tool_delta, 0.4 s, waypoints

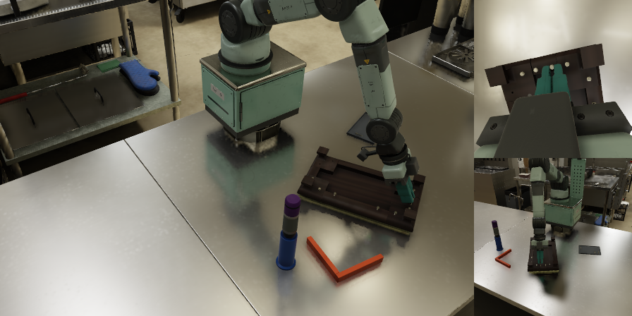R 443 823 805, 41 89 -21, -47 1 -88, 6. Camera 882, 0 65 76, 100 0 0

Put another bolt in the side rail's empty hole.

R499499502499500503494
